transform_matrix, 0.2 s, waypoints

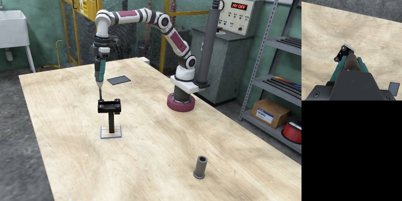R 514 10 295, 14 2 -99, 10 -100 -1, 36. Camera 830 913 728, -48 -72 -50, -85 52 6
matrix: 0.985 0.099 0.143 0.514 0.097 -0.995 0.021 0.010 0.145 -0.006 -0.989 0.295; gripper: 0.036

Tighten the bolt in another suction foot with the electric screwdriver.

matrix: 0.983 0.115 0.144 0.513 0.113 -0.993 0.021 0.010 0.145 -0.005 -0.989 0.295; gripper: 0.000
